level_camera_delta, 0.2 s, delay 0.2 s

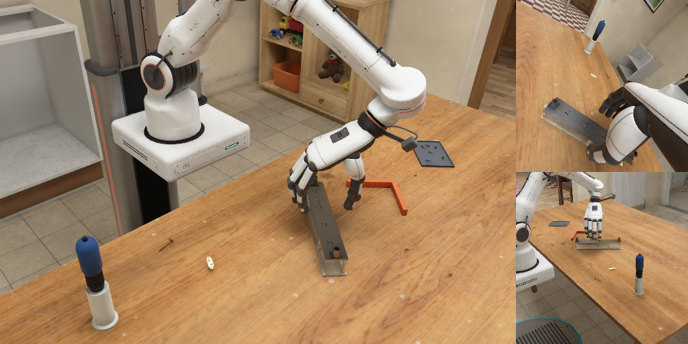R 164 626 831, 0 100 0, -100 0 -7, 80, tips 21 16 177, 30 117 178, 6 117 178, -18 118 173, -39 121 155. Base. Camera 717, 1 55 84, 100 -1 0

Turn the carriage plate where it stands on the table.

R499529501500500500482t501515499i500491500m500496500r500498500l500498500 B500500500
